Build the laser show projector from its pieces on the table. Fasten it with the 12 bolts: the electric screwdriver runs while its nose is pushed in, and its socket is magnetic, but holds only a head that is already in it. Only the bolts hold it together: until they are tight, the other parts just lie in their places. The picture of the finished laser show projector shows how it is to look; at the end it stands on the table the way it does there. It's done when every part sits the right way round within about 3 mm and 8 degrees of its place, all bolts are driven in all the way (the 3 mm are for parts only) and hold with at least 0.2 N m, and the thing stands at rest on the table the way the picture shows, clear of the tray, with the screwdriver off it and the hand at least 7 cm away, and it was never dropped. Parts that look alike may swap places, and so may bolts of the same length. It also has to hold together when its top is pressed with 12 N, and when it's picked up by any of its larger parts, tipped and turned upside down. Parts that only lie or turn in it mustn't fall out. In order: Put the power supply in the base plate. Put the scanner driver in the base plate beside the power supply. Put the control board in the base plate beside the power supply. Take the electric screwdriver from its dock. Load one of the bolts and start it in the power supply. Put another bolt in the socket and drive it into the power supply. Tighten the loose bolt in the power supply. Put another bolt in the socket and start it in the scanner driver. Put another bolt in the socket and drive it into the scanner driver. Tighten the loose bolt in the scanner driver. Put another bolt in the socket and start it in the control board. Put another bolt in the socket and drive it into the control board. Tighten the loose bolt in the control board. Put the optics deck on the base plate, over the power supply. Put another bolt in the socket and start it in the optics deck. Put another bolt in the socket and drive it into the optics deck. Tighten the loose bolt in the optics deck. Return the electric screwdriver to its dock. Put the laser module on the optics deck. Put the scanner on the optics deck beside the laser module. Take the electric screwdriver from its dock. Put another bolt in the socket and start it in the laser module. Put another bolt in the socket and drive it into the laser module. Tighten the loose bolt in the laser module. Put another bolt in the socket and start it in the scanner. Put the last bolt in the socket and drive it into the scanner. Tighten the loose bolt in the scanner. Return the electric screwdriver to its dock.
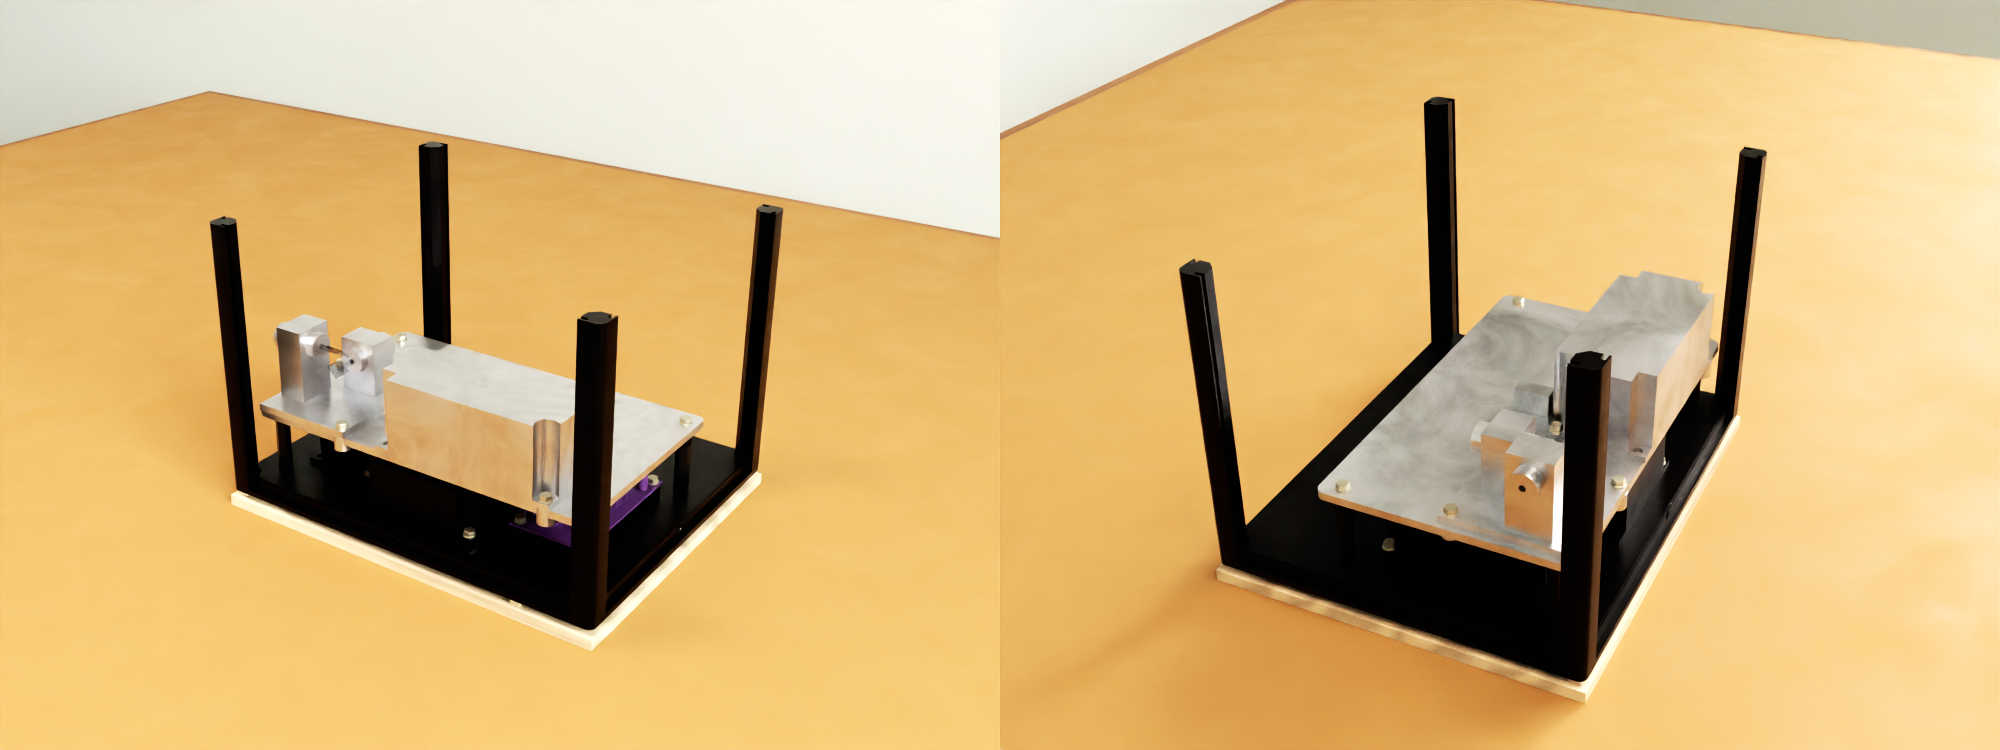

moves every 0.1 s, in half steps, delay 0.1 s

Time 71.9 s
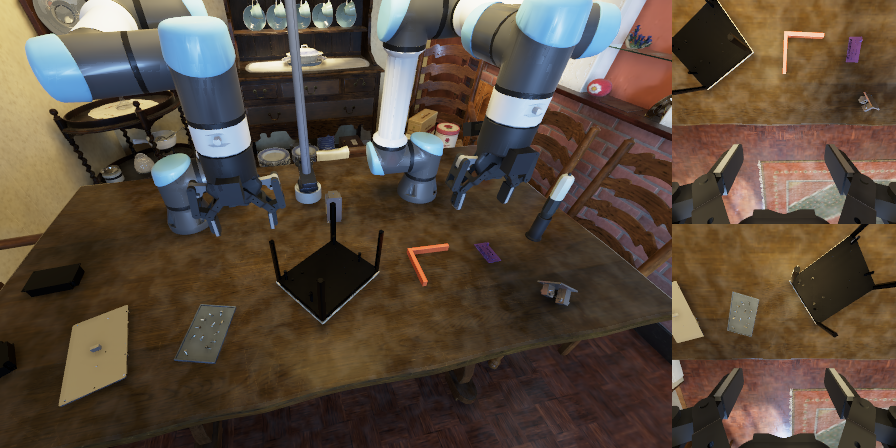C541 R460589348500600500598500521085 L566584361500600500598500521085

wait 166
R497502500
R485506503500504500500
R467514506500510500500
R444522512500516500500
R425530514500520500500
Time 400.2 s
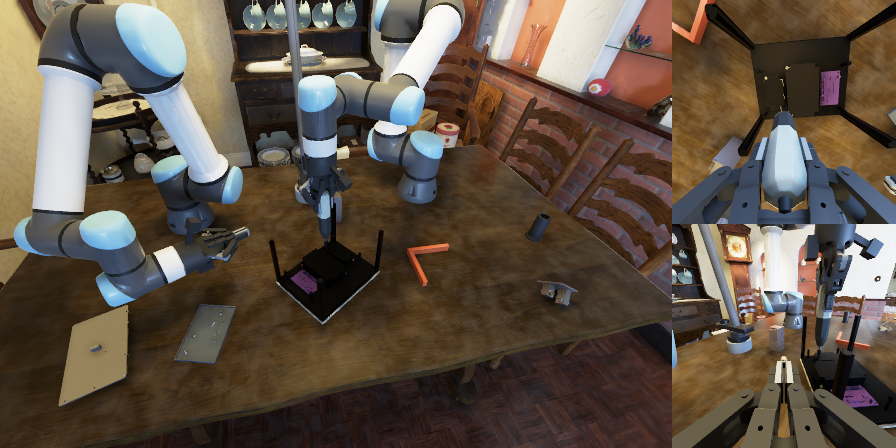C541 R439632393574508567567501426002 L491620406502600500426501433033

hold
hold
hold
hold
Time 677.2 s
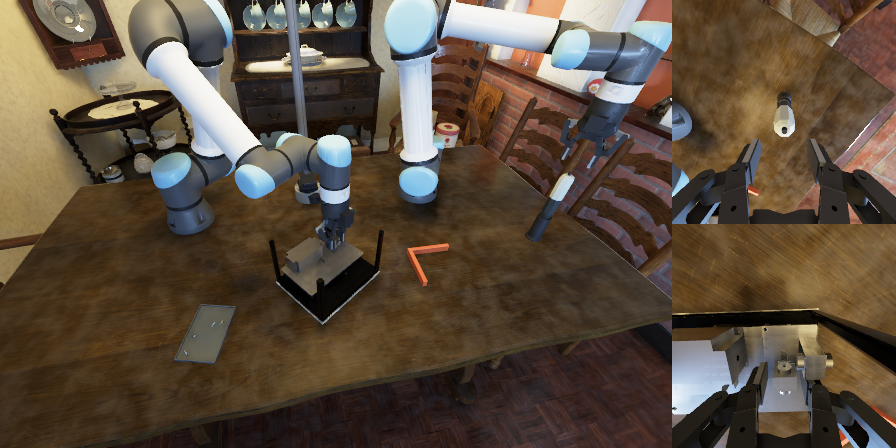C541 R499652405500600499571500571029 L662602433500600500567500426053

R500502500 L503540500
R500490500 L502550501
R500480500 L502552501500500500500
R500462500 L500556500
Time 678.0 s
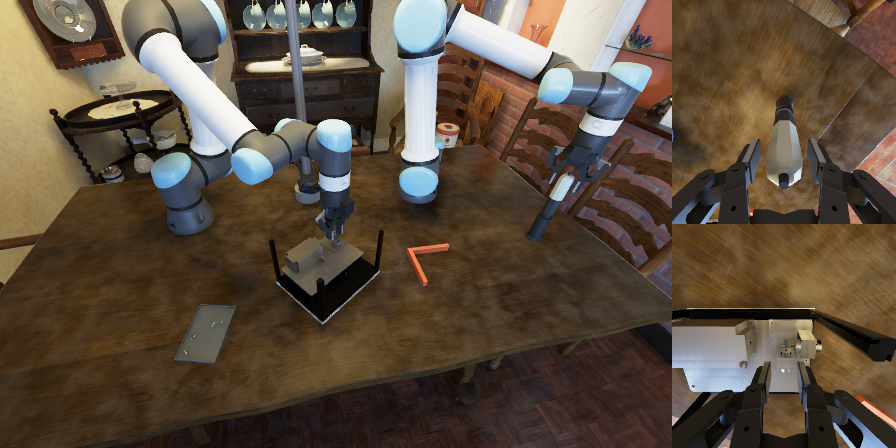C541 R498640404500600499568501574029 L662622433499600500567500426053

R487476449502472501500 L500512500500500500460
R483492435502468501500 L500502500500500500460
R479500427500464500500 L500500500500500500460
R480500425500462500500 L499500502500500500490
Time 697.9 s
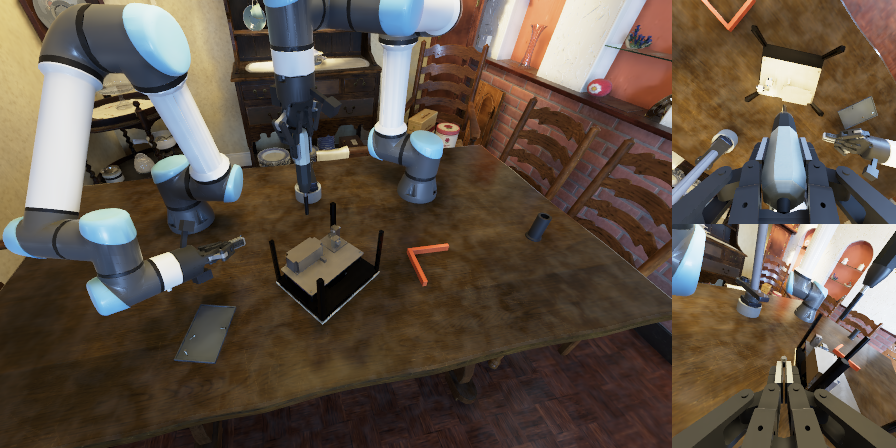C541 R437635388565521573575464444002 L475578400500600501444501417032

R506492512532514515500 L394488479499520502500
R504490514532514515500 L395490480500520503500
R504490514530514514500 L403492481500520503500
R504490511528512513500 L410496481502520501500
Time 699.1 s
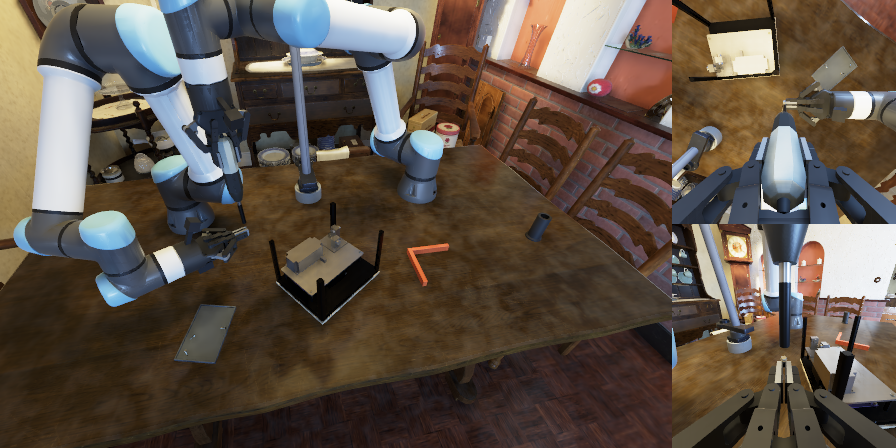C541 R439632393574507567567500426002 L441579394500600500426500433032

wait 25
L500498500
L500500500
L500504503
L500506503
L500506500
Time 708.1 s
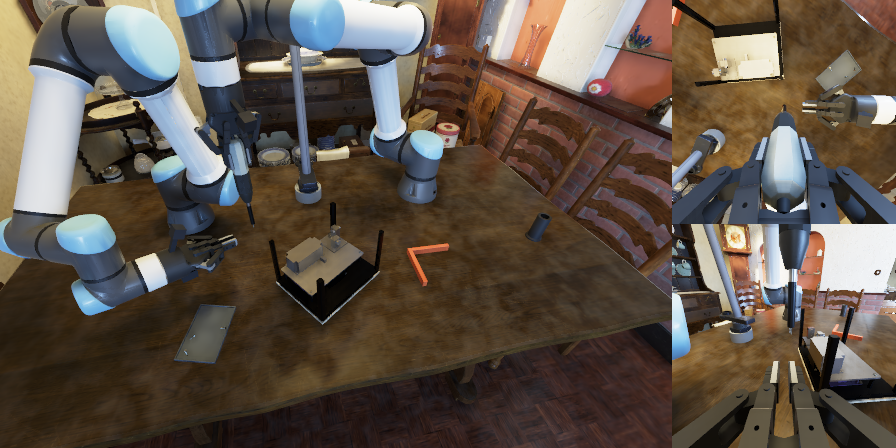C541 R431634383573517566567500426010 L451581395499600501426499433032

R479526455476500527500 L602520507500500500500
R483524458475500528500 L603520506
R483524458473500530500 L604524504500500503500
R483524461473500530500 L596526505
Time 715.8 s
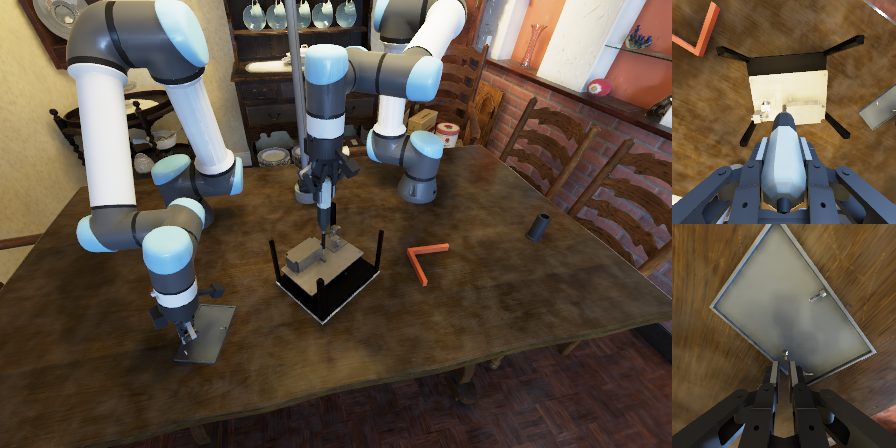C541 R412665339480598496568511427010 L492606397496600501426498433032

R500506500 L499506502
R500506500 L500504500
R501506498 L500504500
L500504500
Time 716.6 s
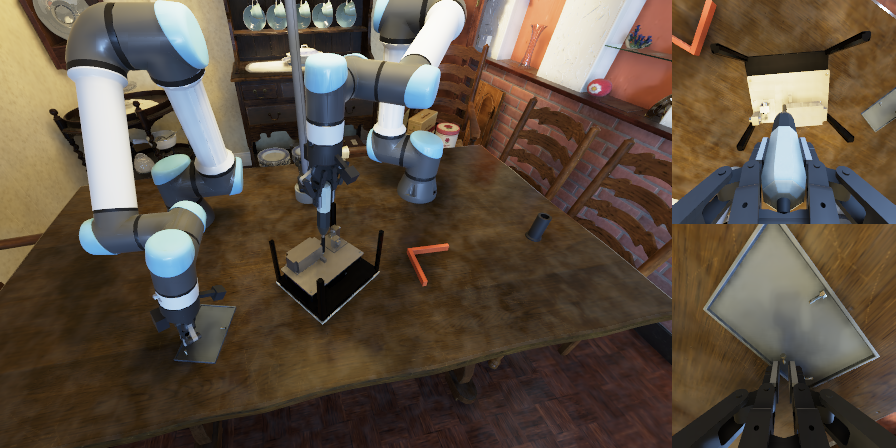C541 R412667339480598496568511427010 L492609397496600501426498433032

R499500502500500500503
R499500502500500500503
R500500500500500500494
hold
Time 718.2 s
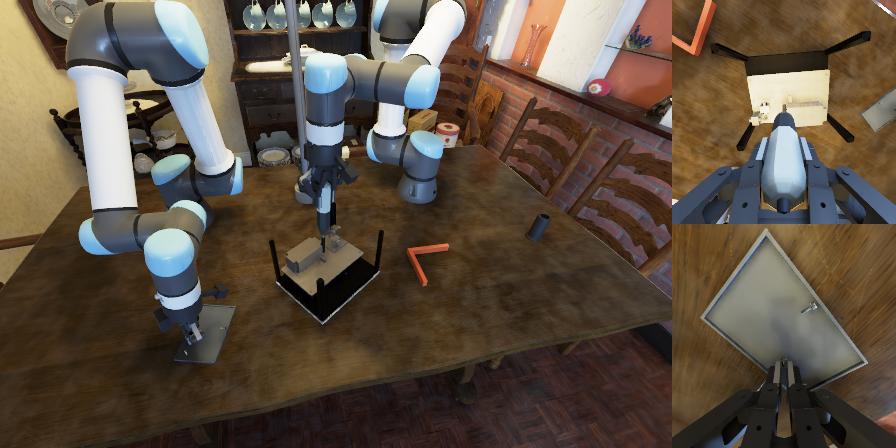C541 R415667339490599498569505428005 L492609397496600501426498433032

R498502499503498480500
R498502499502498488500
R500504500501500496500
hold
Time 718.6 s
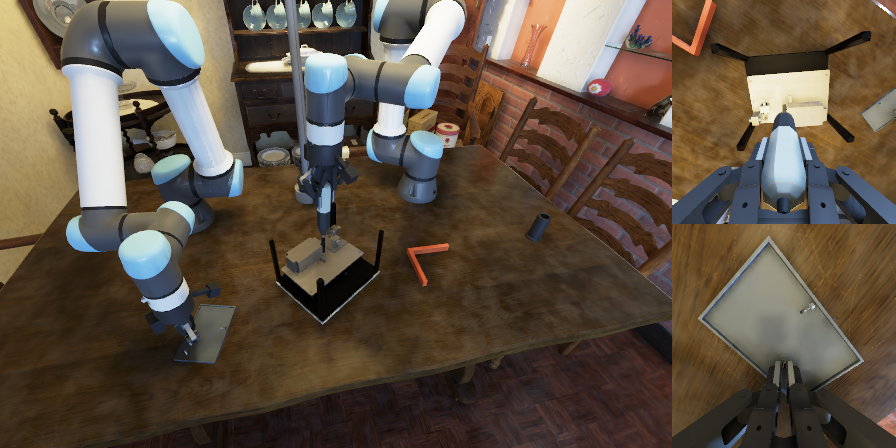C541 R415668339498600499570501428005 L492609397496600501426498433032

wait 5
L500498500
L500502500
R499502502500500500495 L500504500
L500506500
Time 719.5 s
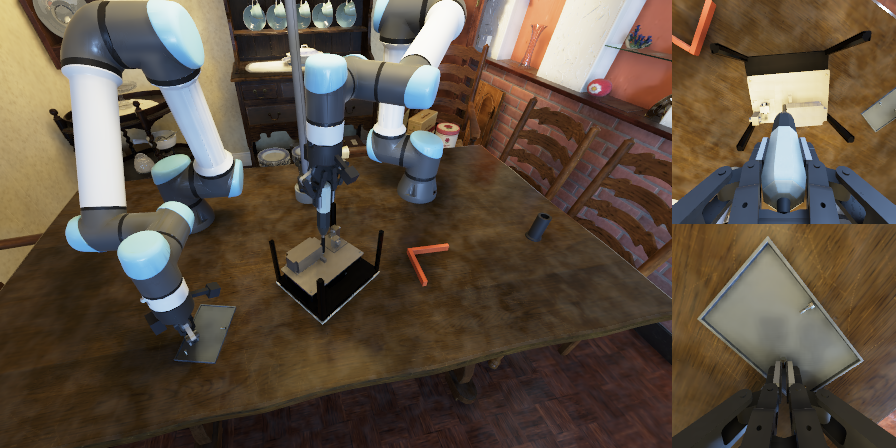C541 R415668339498600499570501428005 L492609397496600501426498433032

L500506500
R500502500 L500506500
hold
L500506500
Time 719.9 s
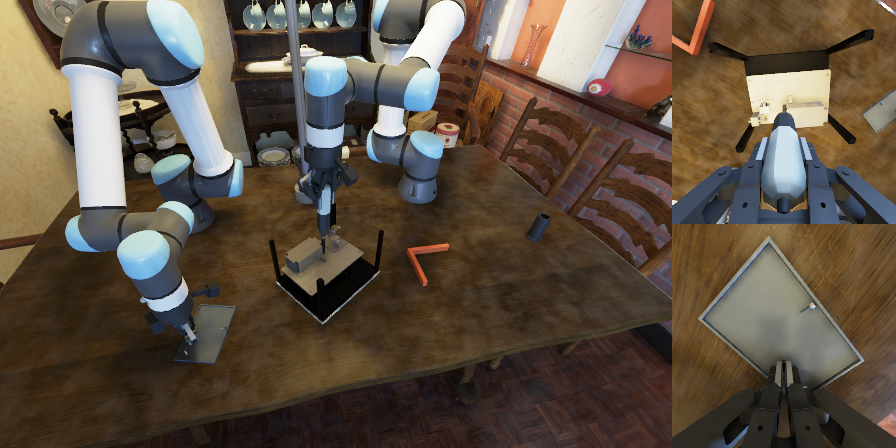C541 R414668339498600499570501428002 L492610397496600501426498433032

hold
hold
hold
R500500500
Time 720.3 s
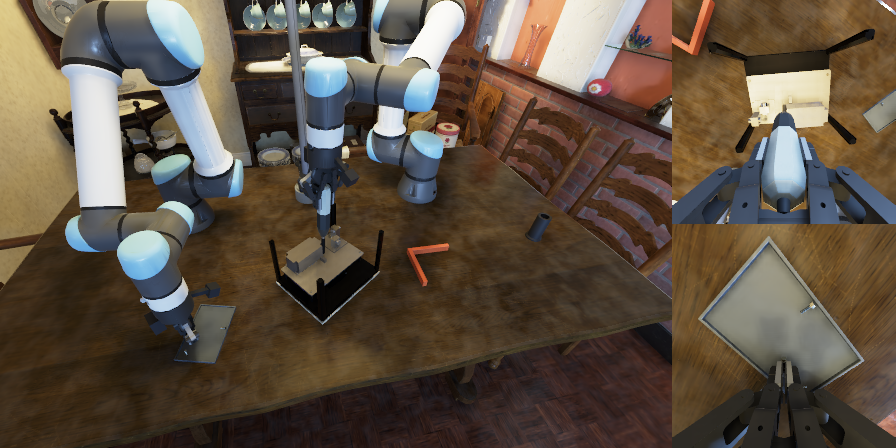C541 R414668339498600499570501428002 L492610397496600501426498433032

R500494500
R500482500
R500472500 L502506501
R500464500
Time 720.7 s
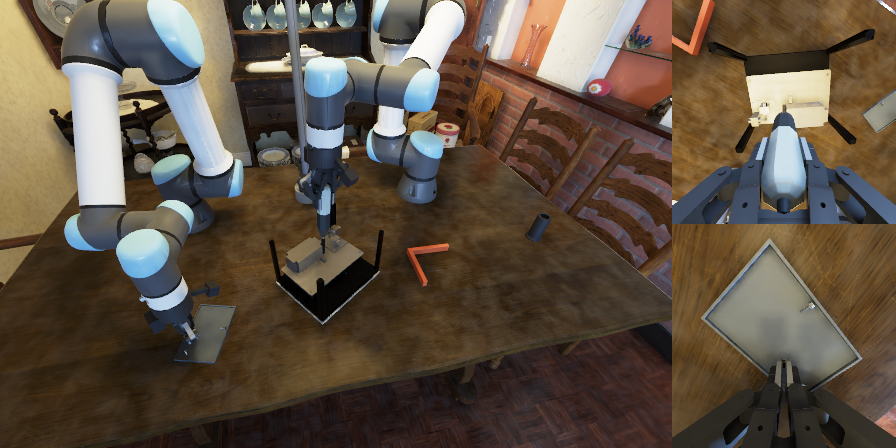C541 R414665339498600499570501428002 L492610397496600501426498433032

R500470497
hold
R500498500
hold
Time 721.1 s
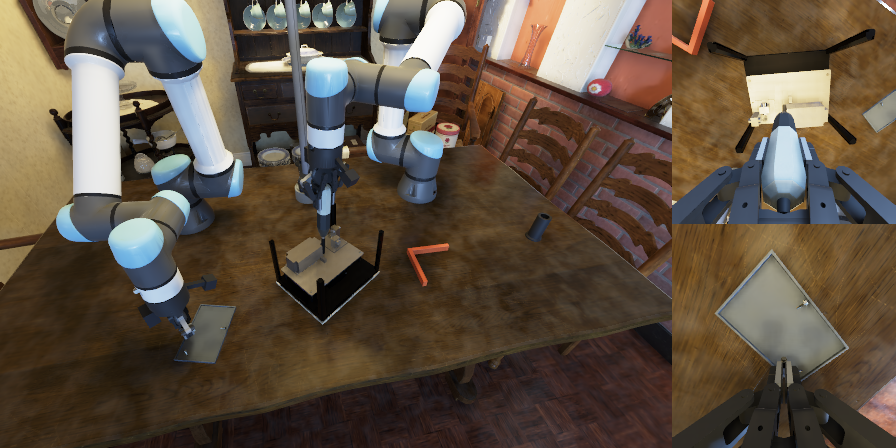C541 R414660339498600499570501428002 L492610397496600501426498433032

hold
hold
hold
hold
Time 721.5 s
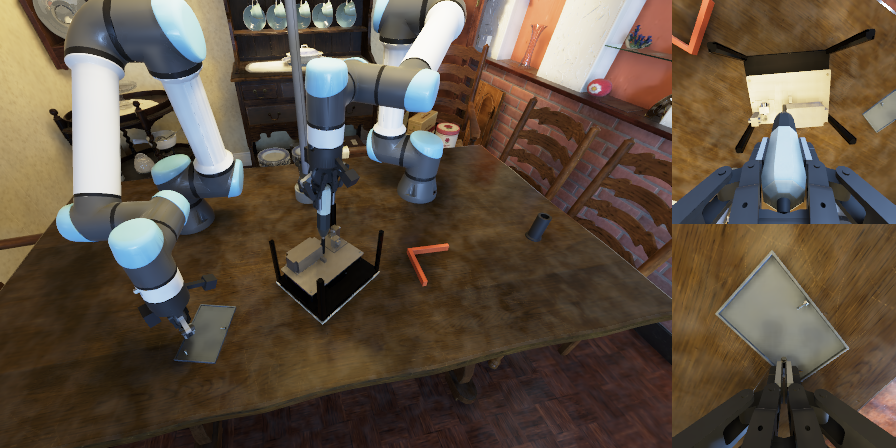C541 R414660339498600499570501428002 L492610397496600501426498433032

hold
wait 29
R502498504501500498500 L500502500
R504494511505500494500 L500500500
R509490520510500488500 L500492500
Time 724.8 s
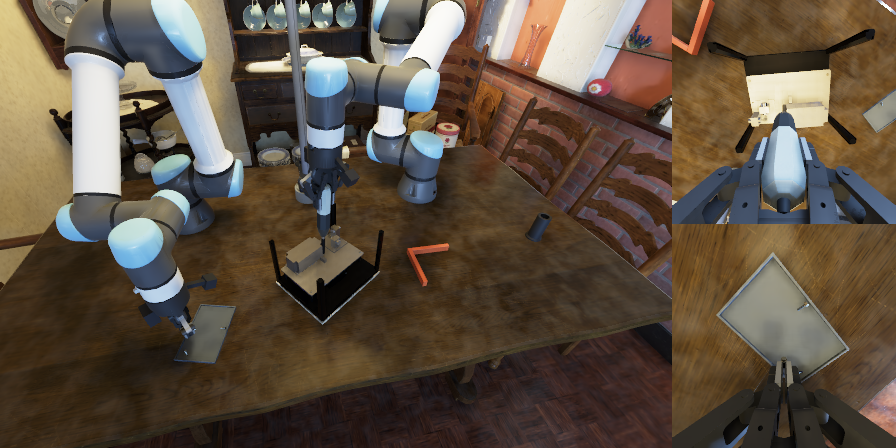C541 R415660340500600500570500428002 L492610397496600501426498433032

R515486530517500483500 L502482501
R518482535520500478500 L502466501
R520480542524500476500 L500452500
R521480545526502474500 L497446500
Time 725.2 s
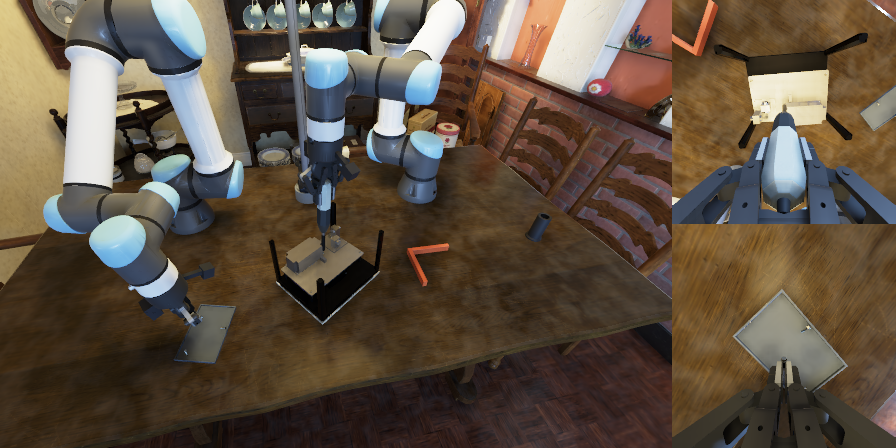C541 R419657348514598514570500428002 L492604397496600501426498433032

R521478545527502473500 L488442498
R520478542527500473500 L470448496
R520476542527500473500 L447452496500500497500
R520478542527500473500 L428456496
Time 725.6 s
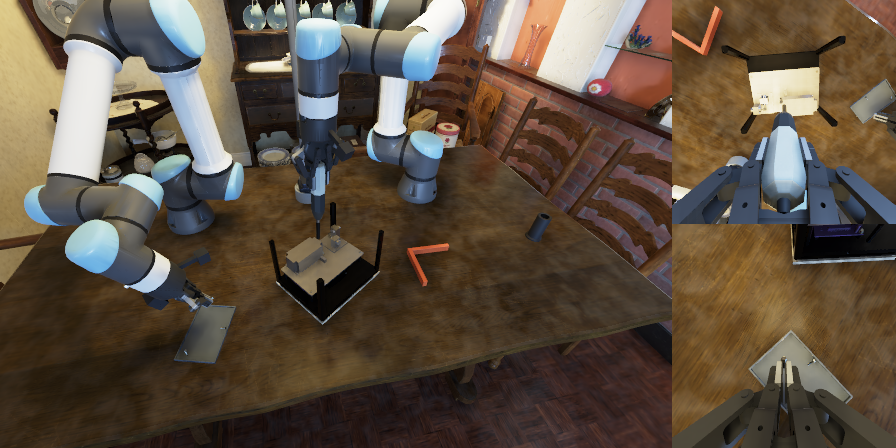C541 R423652357533589531569500428002 L486593396497600501426498433032

R519478543525500472500 L413458497
R519478543525500472500 L406460496
R520476542527502473500 L405462493500500500500
R520476542527502473500 L405462493501500498500
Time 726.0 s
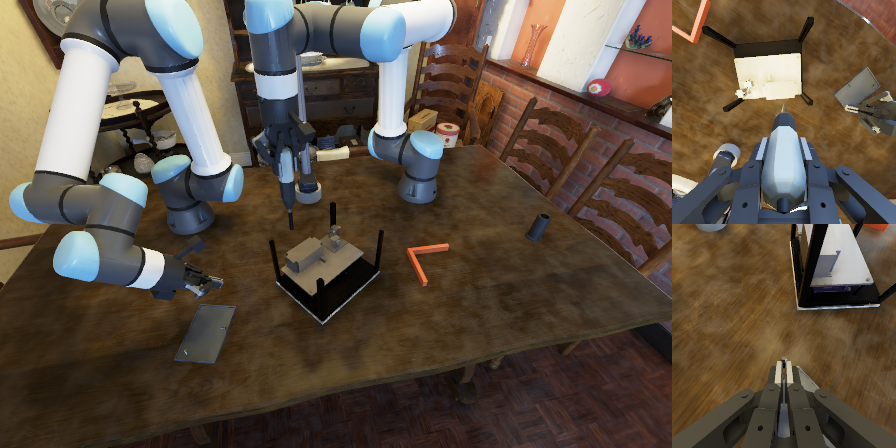C541 R427647367549574545568500427002 L466584395498600500426499433032

R520476542527500473500 L405460493
R519476543527500473500 L410464494
R519476543527500473500 L420472495500500500500
R519478543525500472500 L437484495
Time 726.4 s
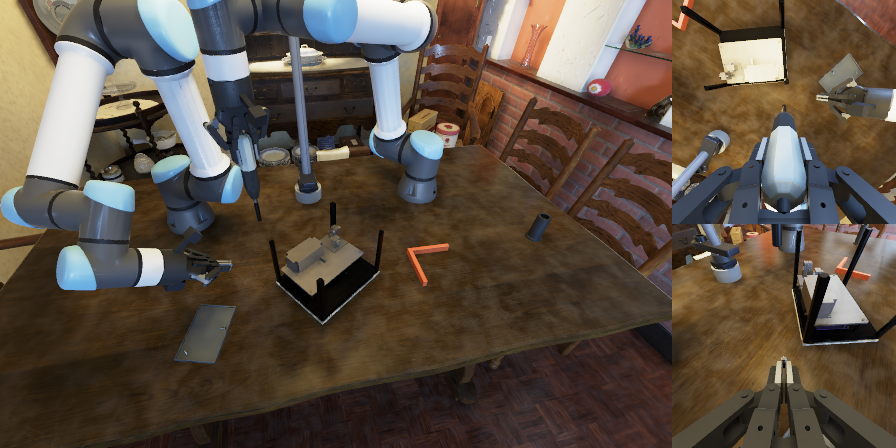C541 R432641376562554557568500426002 L447577394500600501426500433032

R519478543525500472500 L458500497
R519476543527500473500 L478510498
R519476543527500473500 L491514498
R517476539526500474500 L498508499
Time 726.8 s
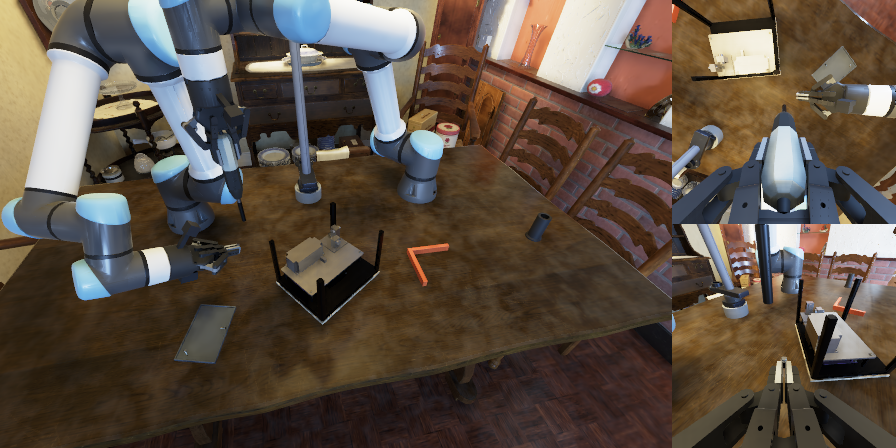C541 R436636385570530564567500426002 L441579394500600501426500433032

R517478537524500476500
R513482531519500479500
R511488522515500484500
R506494512508500491500
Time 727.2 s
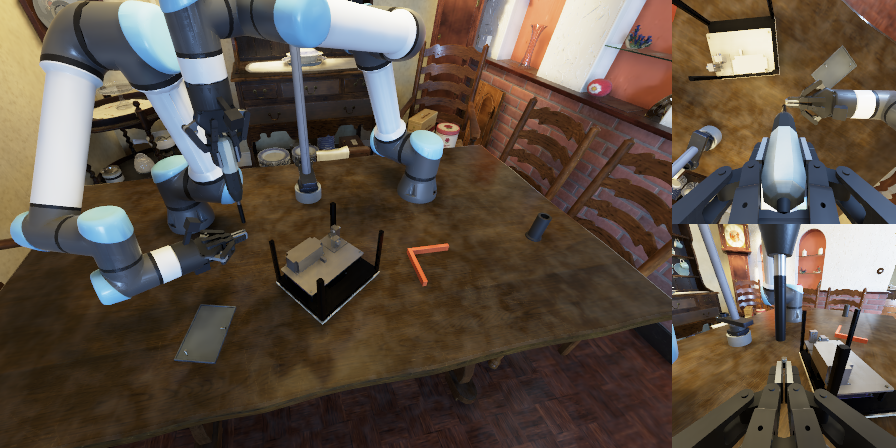C541 R439632392574510567567501426002 L441579394499600501426500433032

R501498506504500495500
hold
hold
hold
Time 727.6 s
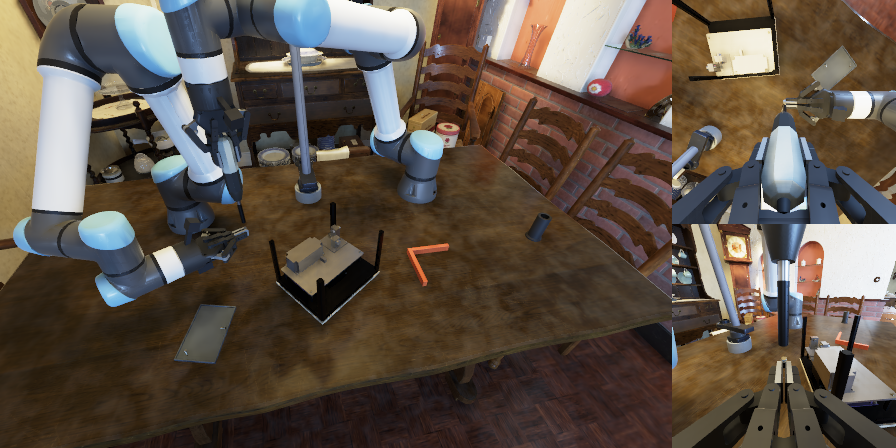C541 R439632393574507567567500426002 L441579394499600501426500433032

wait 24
L500500500
L501504498
L501506498
L500506500
L500506500
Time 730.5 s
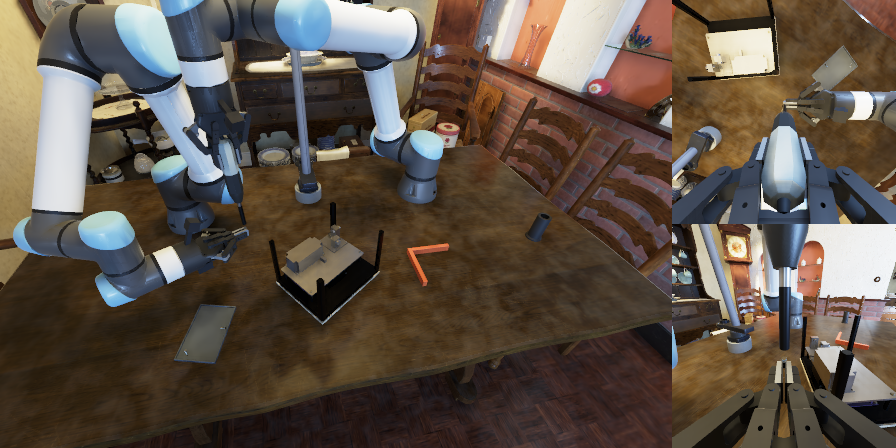C541 R439632393574507567567500426002 L441581394499600501426500433032

R500498500 L500506500
L500504500
L500502500
L500502500
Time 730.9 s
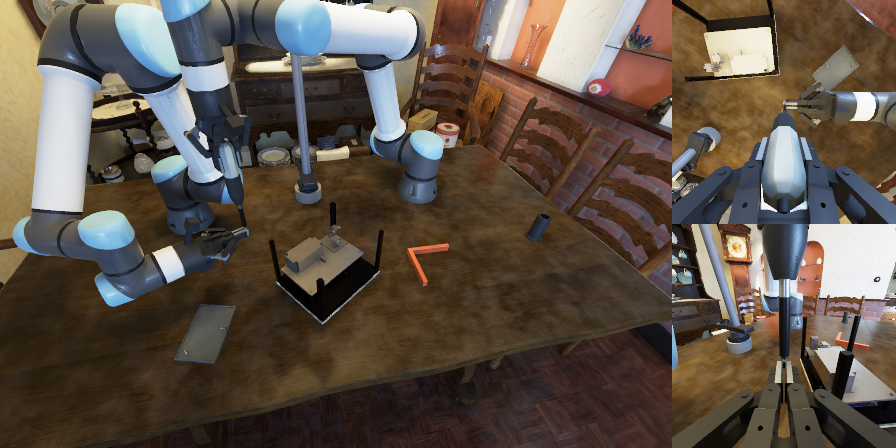C541 R439632393574507567567500426002 L441582394500600501426500433032

L500504500
L500506500
L500506500
L500510500
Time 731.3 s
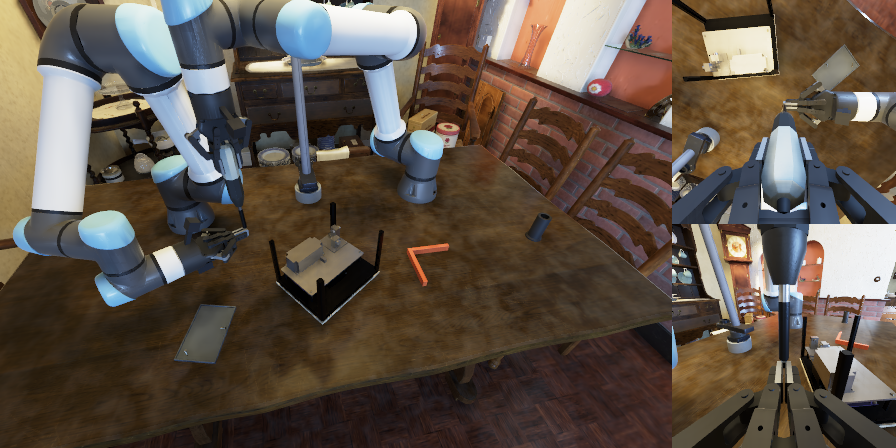C541 R439632392574508567567500426002 L441583394499600501426500433032

L500514500
hold
hold
L500502500
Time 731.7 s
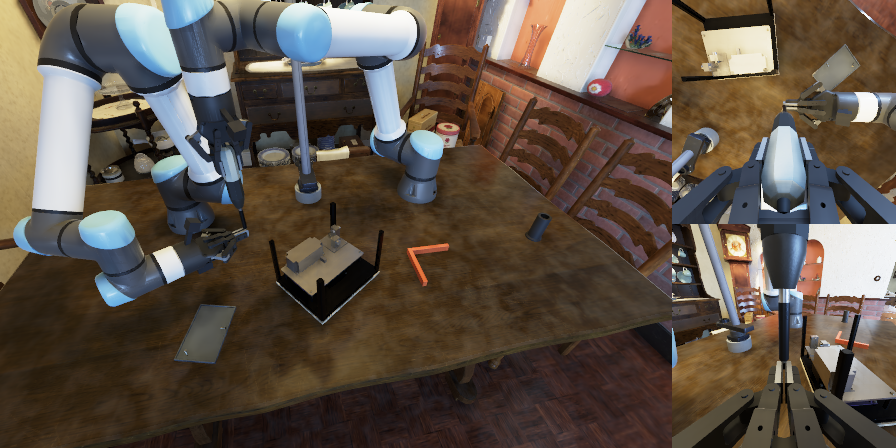C541 R439632392574508567567500426002 L441585394499600501426500433032

L499496502
L499496502
hold
hold
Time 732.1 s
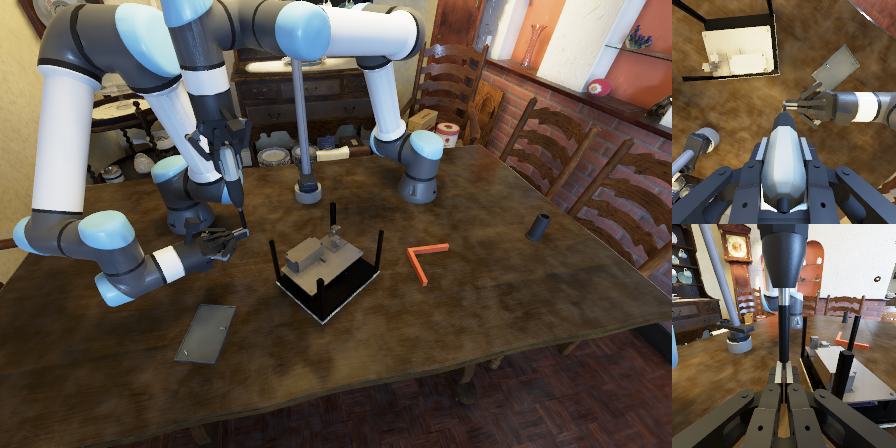C541 R439632393574508567567500426002 L441584394499600501426500433032

hold
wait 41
R500500500500500500514
R500500500500500500507
hold
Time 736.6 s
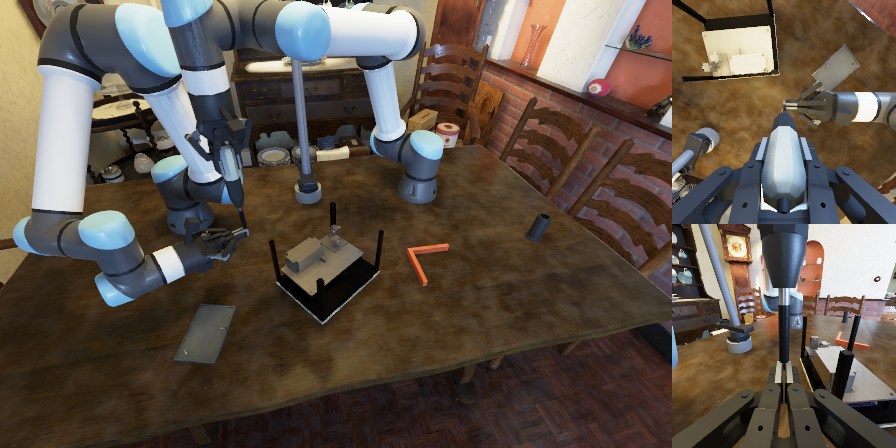C541 R439632393574508567567500426013 L441584394500600501426500433032

hold
R500500497 L500494500
R493500492 L503486500
R483502483 L507476498
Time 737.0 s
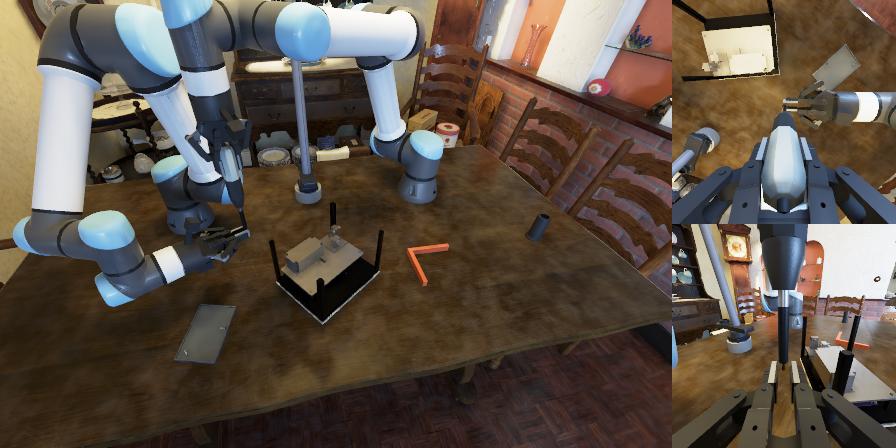C541 R439632392574508567567500426013 L441584394500600501426500433032

R471506472499502504500 L521464493
R466508462497506510497 L538462487500500497500
R473512463496510517500 L563468479
R482516465494514526500 L581484473
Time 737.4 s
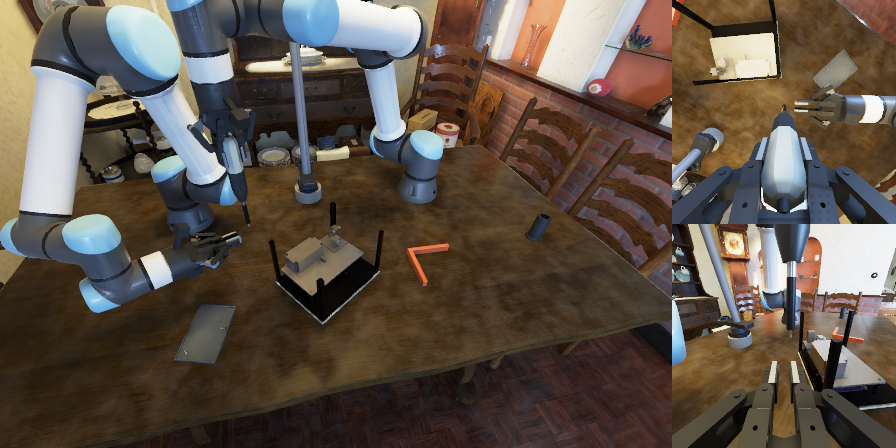C541 R433633386575513564565503424010 L447577392500600500426501433032

R493520471493516531500 L577508475501500498500
R495522471492516532500 L563532479501500496500
R497522472492516532500 L536560488
R497520472491518534500 L517574495498500496500
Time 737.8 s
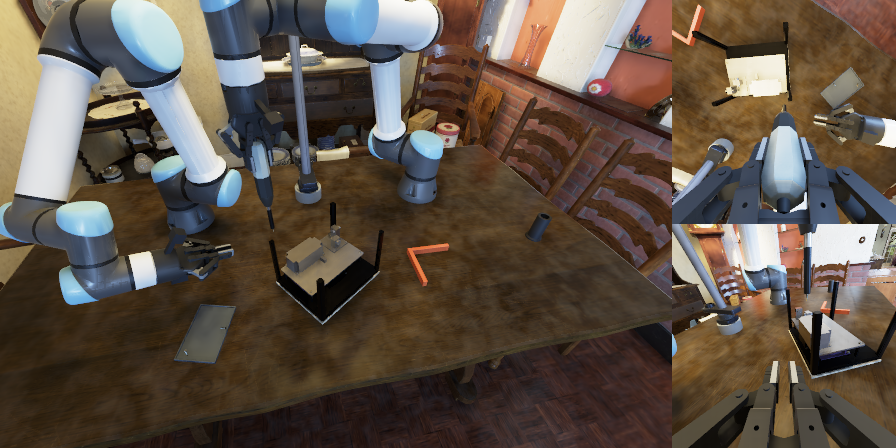C541 R431638379577532555554513417010 L462581387502600501426502433032

R496520473491518534500 L506576499
R497520472491518534500 L500564500
R497520472491518534500 L499544502
R497520472490518535500 L499526502
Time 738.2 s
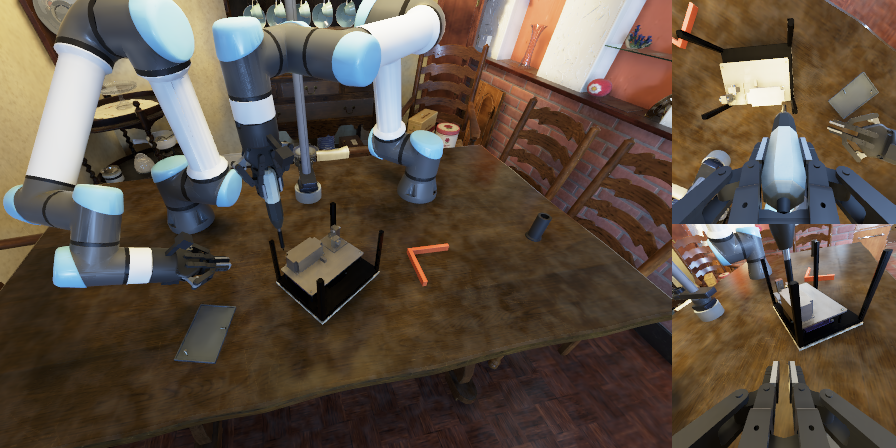C541 R430643373573553543539519410010 L464597386503600501426503433032

R496522473491518534500 L499508502
R496522473489518532500
R493520474489518532500
R494520472491520534500
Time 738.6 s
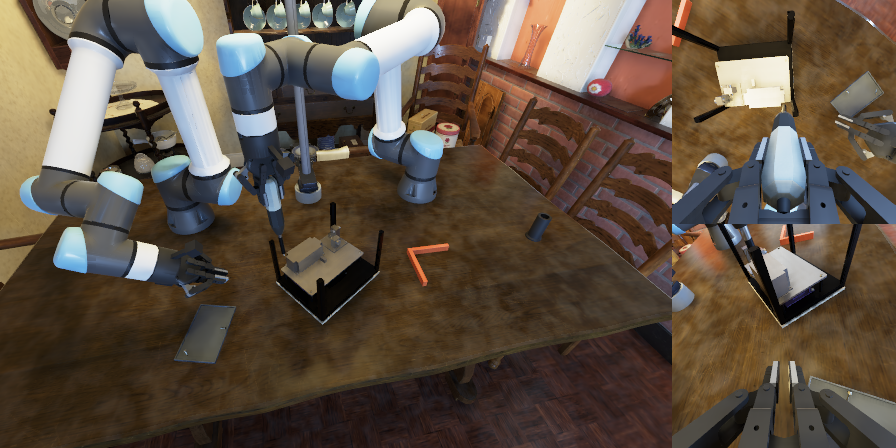C541 R429647367562572531522521405010 L464599387503600501426503433032

R494520472491518534500
R494520475491518534500
R494520475491518534500
R496520473491518534500
